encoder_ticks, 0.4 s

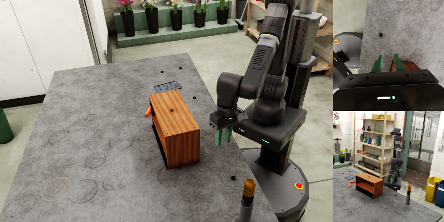R joints -13 20 97 0 55 -62, 493 29 166, 14 3 -99, 96 -27 13, 32. Torso joints 355. Base. Camera 1143 447 867, -55 -60 -59, -69 72 -8
1906,2277,3154,2046,2675,1343,32,355,0,0,2048

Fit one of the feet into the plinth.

1841,2399,3166,2052,2600,1393,32,355,0,0,2048
